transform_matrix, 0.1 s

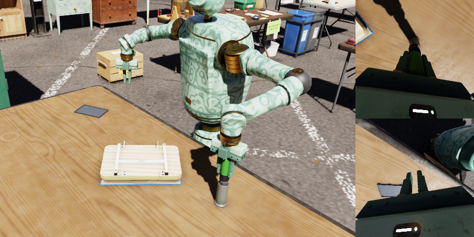R 350 -332 131, -1 0 -100, -87 50 0, 14. L 332 580 141, 0 0 -100, -46 89 0, 33. Base. Camera 963 1350 849, -43 -77 -47, -89 46 6
right matrix: -0.498 -0.867 -0.006 0.350 -0.867 0.498 -0.003 -0.332 0.006 0.003 -1.000 0.131; gripper: 0.014
left matrix: -0.886 -0.463 -0.003 0.332 -0.463 0.886 0.000 0.580 0.003 0.002 -1.000 0.141; gripper: 0.033
base: 0.000 0.000 0.000

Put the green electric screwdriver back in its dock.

right matrix: -0.498 -0.867 -0.006 0.350 -0.867 0.498 -0.003 -0.332 0.006 0.004 -1.000 0.131
left matrix: -0.886 -0.463 -0.003 0.333 -0.463 0.886 0.000 0.579 0.003 0.002 -1.000 0.141; gripper: 0.062
